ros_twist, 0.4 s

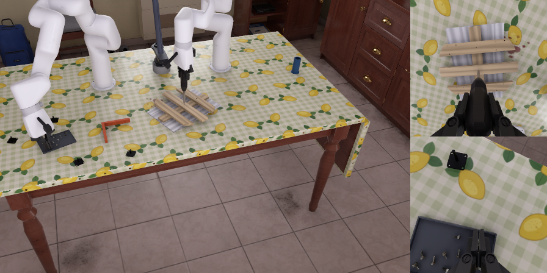R 509 -625 796, 36 19 -91, 47 -88 0, 2. L 396 20 965, 0 1 -100, -94 -35 0, 31. Camera 1942 -414 1961, -72 25 -65, 31 95 3

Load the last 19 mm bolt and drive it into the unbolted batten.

right_twist: {linear: {x: -0.010, y: 0.081, z: 0.092}, angular: {x: 0.22, y: 0.18, z: -0.30}}
right_gripper: {position: 0.000}
left_twist: {linear: {x: -0.001, y: 0.000, z: -0.030}, angular: {x: 0.00, y: 0.00, z: 0.00}}
left_gripper: {position: 0.000}
